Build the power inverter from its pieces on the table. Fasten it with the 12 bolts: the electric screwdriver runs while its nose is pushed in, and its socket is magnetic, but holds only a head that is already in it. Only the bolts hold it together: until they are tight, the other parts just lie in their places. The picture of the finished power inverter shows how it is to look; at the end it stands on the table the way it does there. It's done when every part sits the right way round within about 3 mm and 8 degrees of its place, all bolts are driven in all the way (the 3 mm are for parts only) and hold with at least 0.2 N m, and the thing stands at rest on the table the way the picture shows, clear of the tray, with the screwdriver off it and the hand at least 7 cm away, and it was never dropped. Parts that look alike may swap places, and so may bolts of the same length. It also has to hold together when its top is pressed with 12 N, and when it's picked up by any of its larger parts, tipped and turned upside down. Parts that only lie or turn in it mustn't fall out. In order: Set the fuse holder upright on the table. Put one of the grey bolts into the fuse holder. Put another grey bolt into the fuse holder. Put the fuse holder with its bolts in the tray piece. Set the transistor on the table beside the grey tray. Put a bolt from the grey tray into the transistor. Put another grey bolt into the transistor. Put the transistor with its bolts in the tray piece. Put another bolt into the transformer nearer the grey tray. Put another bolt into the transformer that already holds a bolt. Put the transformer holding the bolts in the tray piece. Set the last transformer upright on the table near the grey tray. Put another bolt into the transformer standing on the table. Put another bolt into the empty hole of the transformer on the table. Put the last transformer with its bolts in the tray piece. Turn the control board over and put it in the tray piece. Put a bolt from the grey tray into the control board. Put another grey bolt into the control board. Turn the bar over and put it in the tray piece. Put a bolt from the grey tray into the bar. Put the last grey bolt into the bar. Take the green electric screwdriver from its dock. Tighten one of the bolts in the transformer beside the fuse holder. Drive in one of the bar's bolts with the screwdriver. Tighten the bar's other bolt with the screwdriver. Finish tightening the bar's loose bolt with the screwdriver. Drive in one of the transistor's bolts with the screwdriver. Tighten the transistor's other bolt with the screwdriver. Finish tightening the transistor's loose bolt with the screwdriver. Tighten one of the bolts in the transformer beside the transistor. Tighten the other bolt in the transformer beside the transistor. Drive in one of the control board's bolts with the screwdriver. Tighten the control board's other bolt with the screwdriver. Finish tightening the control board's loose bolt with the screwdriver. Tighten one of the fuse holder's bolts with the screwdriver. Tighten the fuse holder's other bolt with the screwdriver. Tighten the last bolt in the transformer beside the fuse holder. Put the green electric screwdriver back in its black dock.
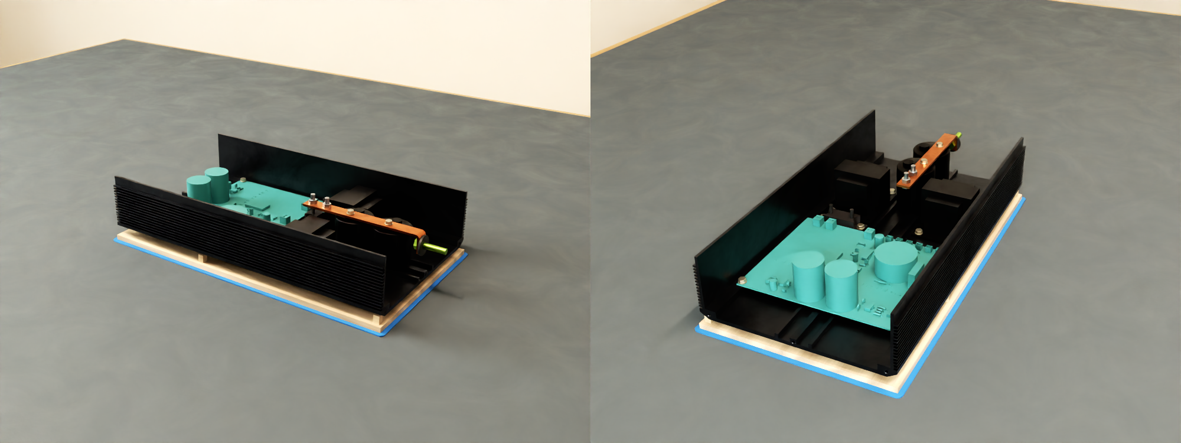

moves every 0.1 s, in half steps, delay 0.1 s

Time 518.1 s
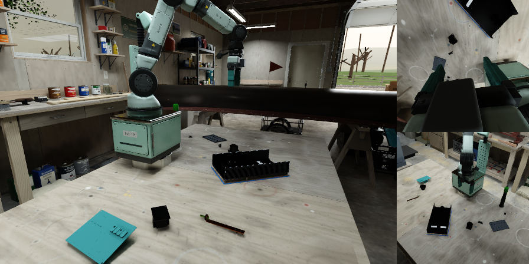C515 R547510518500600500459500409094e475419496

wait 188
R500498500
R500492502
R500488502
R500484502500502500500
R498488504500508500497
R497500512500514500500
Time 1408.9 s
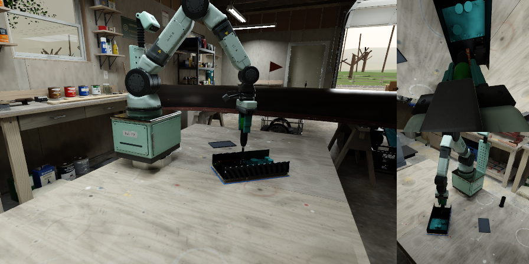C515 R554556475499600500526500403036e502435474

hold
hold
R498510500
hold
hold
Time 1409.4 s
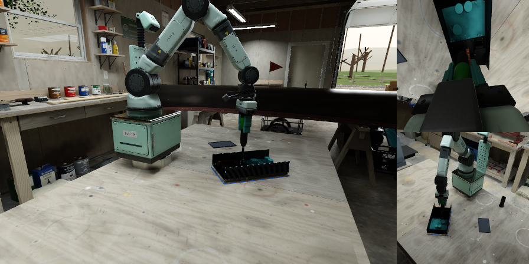C515 R554556475500600500526500403036e502435474

R500508500
hold
R500510500
hold
hold
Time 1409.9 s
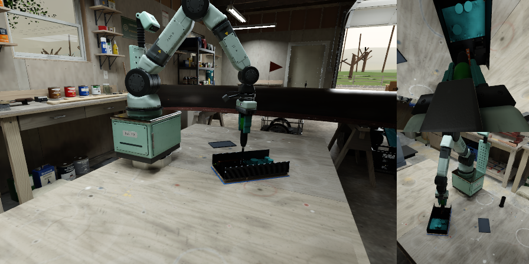C515 R554556475499600500526500403036e502435474

hold
hold
hold
hold
hold
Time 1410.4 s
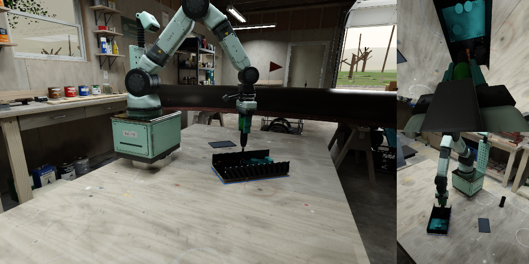C515 R554556475499600500526500403036e502435474

hold
hold
hold
hold
hold
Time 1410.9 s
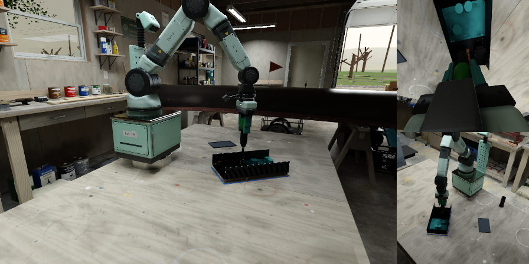C515 R554556475499600500526500403036e502435474

hold
hold
hold
hold
hold
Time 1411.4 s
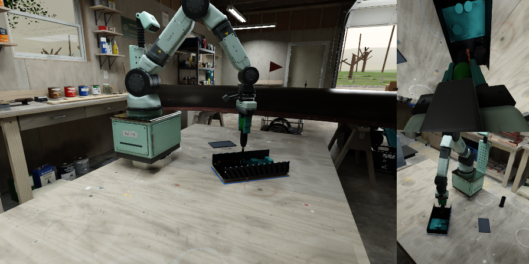C515 R554556475499600500526500403036e502435474

hold
hold
hold
hold
hold
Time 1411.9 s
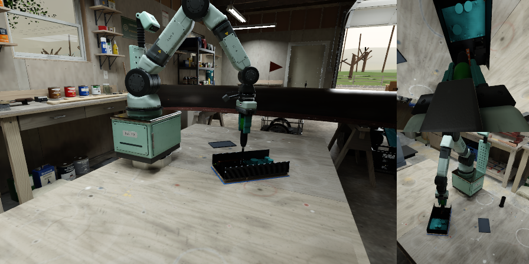C515 R554556475499600500526500403036e502435474

hold
hold
hold
hold
hold
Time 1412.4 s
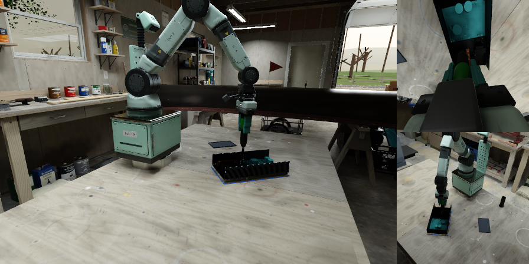C515 R554556475499600500526500403036e502435474

hold
hold
hold
hold
hold
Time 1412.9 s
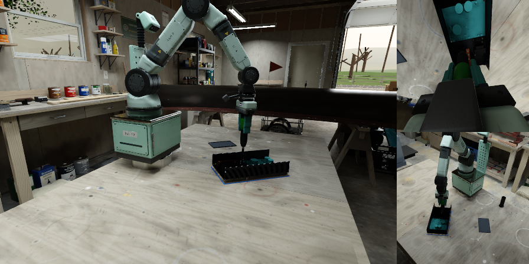C515 R554556475499600500526500403036e502435474

hold
hold
hold
hold
R500504500
R500498498
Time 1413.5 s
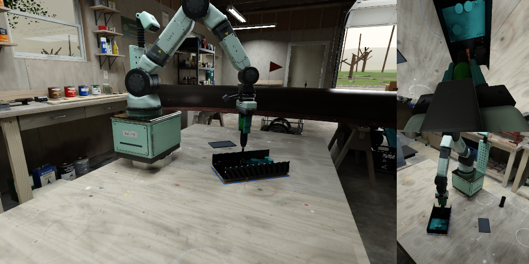C515 R554556475499600500526500403036e502435474

R502486500
R502472502
R505450508
R507434513
R513444523
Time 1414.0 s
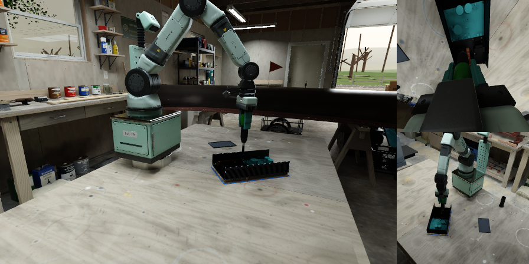C515 R554548476500600500526500403036e496431475

R513464531
R512490537
R510514537
R505532532
R502540522
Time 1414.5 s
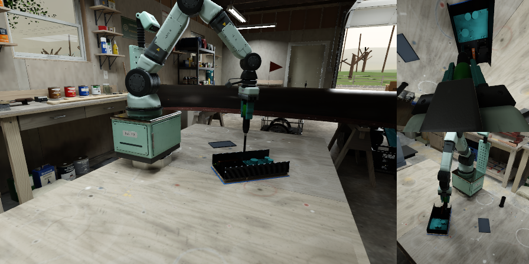C515 R558544485500600500526500403036e498431480

R499534510
R499520506
hold
R500500500
hold
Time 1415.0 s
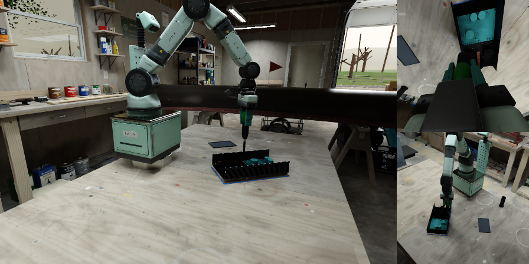C515 R557551488500600500526500403036e501434480

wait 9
R498502500
R496508498
R498508498
R500508498
hold
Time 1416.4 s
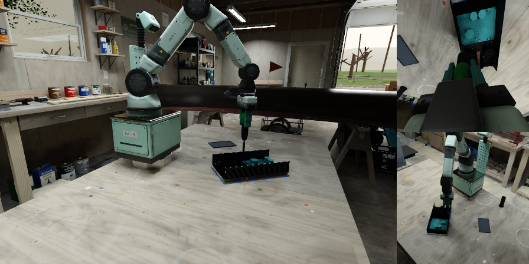C515 R557553487500600500526500403036e502434480

hold
hold
R500502502
hold
R502502504
hold
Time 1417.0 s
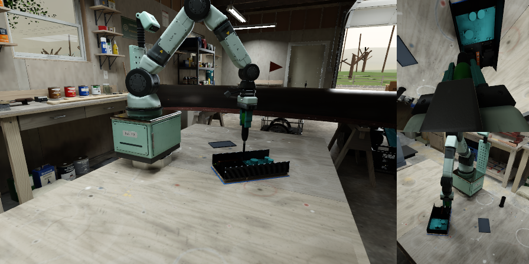C515 R557553487500600499526499403036e502434481

R500500502
hold
hold
hold
hold
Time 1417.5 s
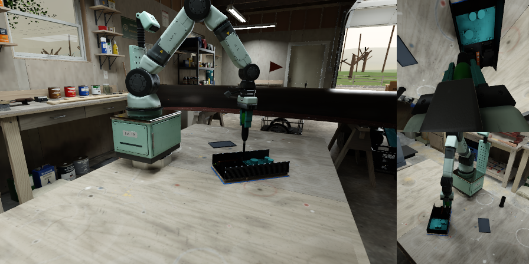C515 R557553487500600499526499403036e502434481

R500500500
hold
hold
R502500502
hold
R502500504
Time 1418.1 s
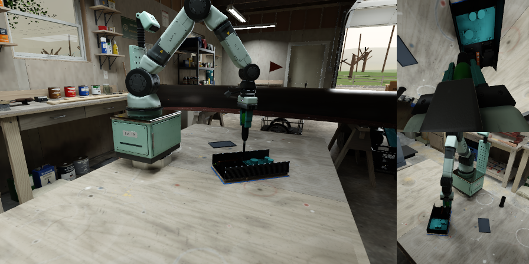C515 R557553487499600499526499403036e503435480

hold
R500500504
R498502502
hold
R498502502
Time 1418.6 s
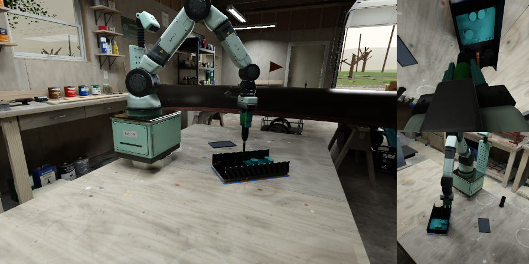C515 R557553487500600498526498403036e502434481

hold
R498500500
hold
R500500500
hold
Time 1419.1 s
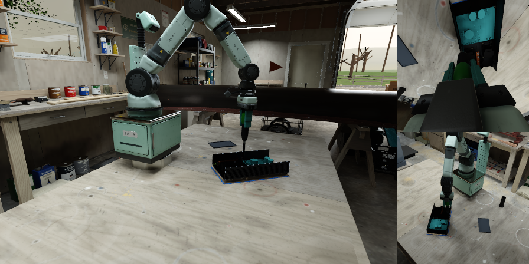C515 R557553487500600499526499403036e502434481

hold
hold
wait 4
R500502500
R500506502
R500508504
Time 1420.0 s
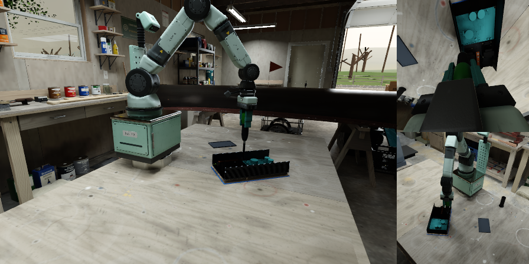C515 R557553487500600499526499403036e502434481

R500508504
hold
R500508502
hold
R500508502
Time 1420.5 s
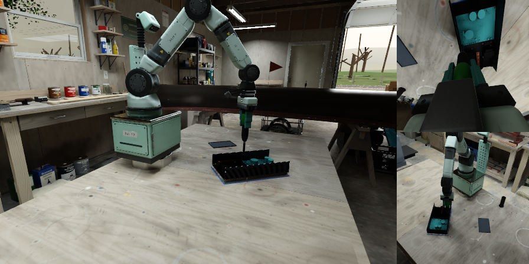C515 R557554487500600498526499403036e503435481

R500508502
R500508502
hold
R500510502
hold
hold
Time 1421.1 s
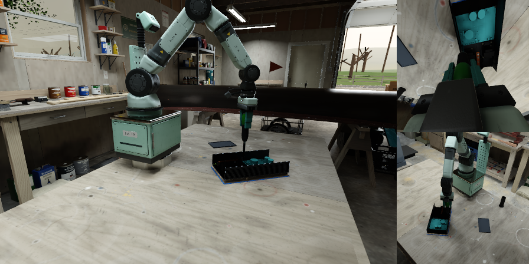C515 R557554487499600498526499403036e503435481

hold
hold
R498508502
hold
R500510502
hold
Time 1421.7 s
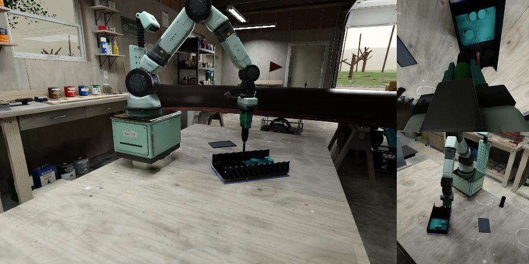C515 R557554487500600498526499403036e503435481

hold
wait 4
R498508502e504502504
R498500500
R498492500
R498492498
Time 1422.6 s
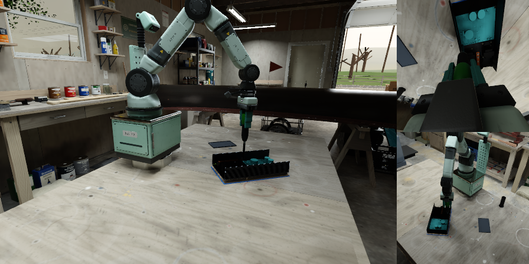C515 R557553487500600499526499403036e502434481

hold
R502498500
R504498500
R504498502
hold
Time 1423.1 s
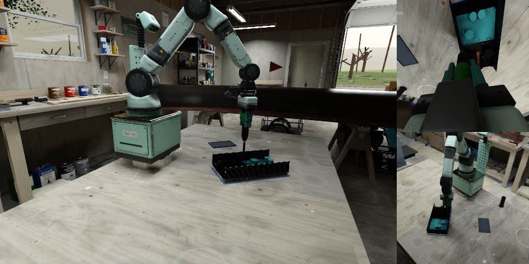C515 R557553487500600500526500403036e502434481

R500498502
R498498502
hold
R498498500
R498498498
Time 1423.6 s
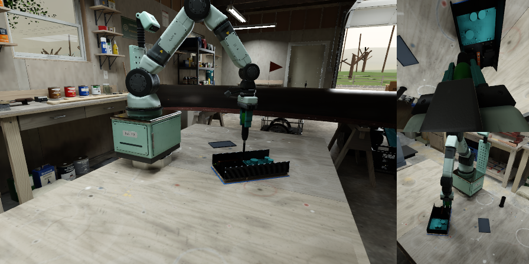C515 R557553487500600500526500403036e502434481

hold
hold
R502498500
hold
hold
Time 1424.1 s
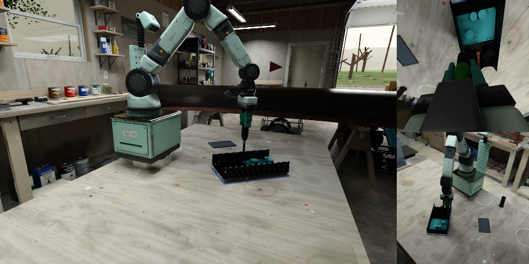C515 R557553487500600500526500403036e502434481

hold
hold
hold
hold
hold
R500502500
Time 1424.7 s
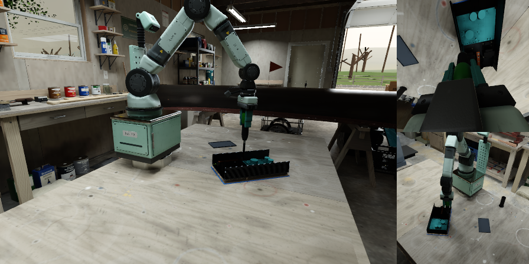C515 R557553487500600500526500403036e502434481

R502506500
R502508502
R500508502
hold
R500506500
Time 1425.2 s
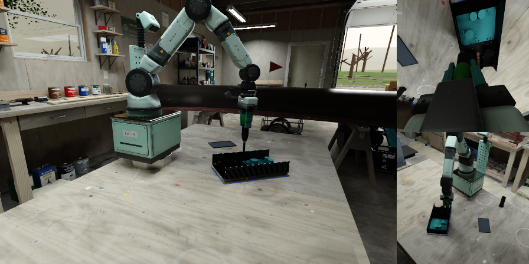C515 R557553487499600499526499403036e503435481

hold
R502508500
hold
R502506504
R500506504
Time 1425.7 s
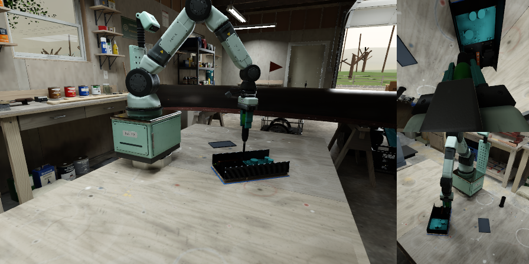C515 R558554487499600499526499403036e503435482

R498506504
hold
R498508502
hold
hold
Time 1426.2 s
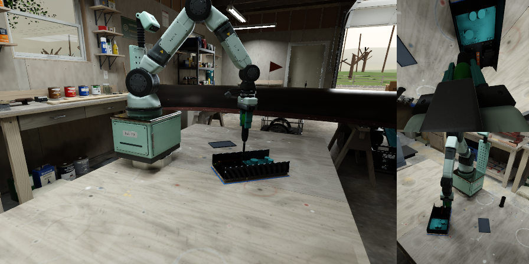C515 R557554487499600499526499403036e503435482

R500506500
R502506500
hold
R502508502
R502508504
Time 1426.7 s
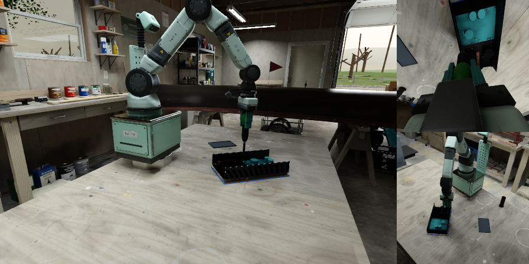C515 R557554487499600499526499403036e503435481

hold
R500508504
R498508504
hold
R500506502
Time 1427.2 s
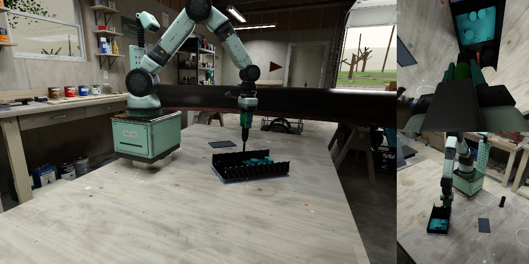C515 R557554487499600498526499403036e503435482

hold
hold
hold
hold
hold
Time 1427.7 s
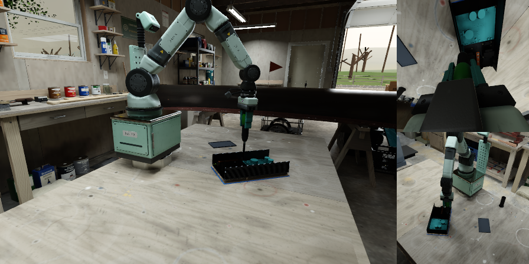C515 R557554487499600499526499403036e503435482

hold
R500506502
R500496502
R500484502
R498486498506500497500
R495492489508500497500
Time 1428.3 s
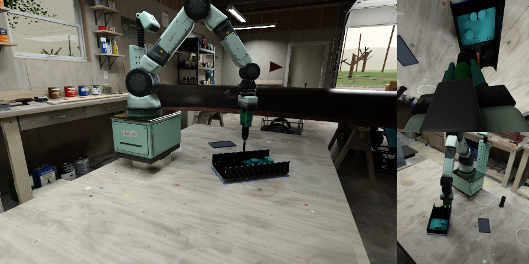C515 R557552487500600501526501403036e502434480

R492496481511500495500
R489498477515500492500
R487500471517500492500
R487500471517500494500
R489502471517500494500
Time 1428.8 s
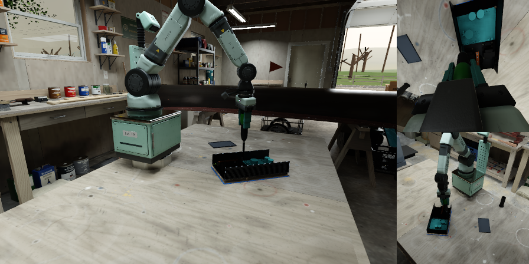C515 R554552481506599514527512404036e497433468

R491506475515500494500
R496504482511500495500
R497500488508500497500
R497498494
hold
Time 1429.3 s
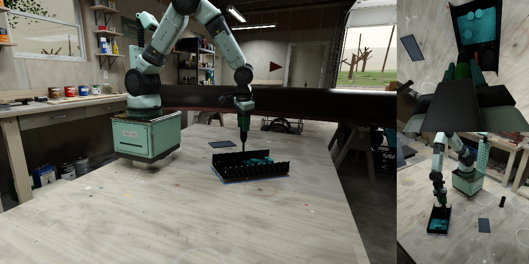C515 R553553476510597524527520406036e495434459

R500498500
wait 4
R500502500
R500506502
R500508502
R502508502
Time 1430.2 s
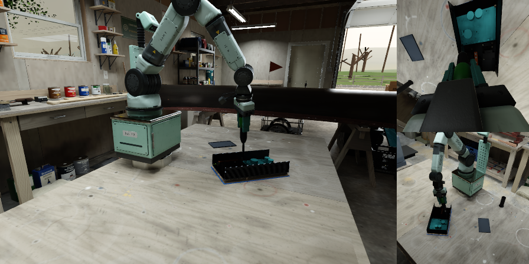C515 R553554476510597524527520406036e495434459

R502508502
R500508502
R500506502500500498500
R502506500
R502506502
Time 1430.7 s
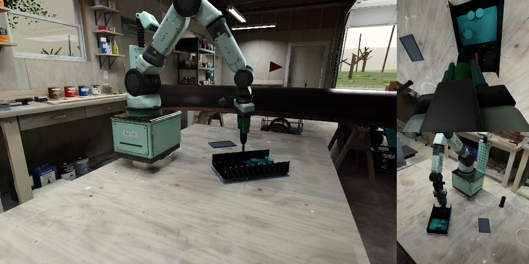C515 R553555477510597524527521406036e496435458

hold
R500506502
hold
R500506502
R500506502
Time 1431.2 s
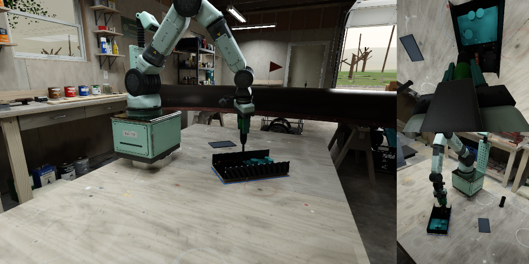C515 R553555477510596525528521406036e496435458

R500508500
hold
hold
R502506500
hold
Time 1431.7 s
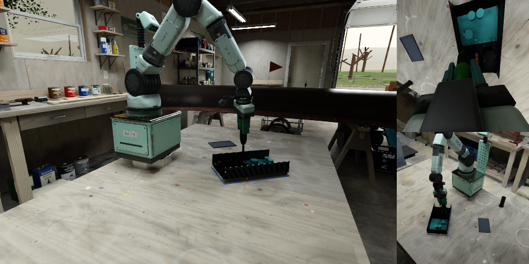C515 R553556477510596525528521406036e496436458

R502508502
R500508502
hold
hold
hold
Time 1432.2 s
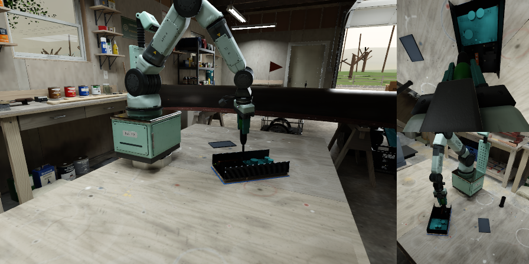C515 R553556477510596525528521406036e497436458

hold
hold
hold
hold
hold
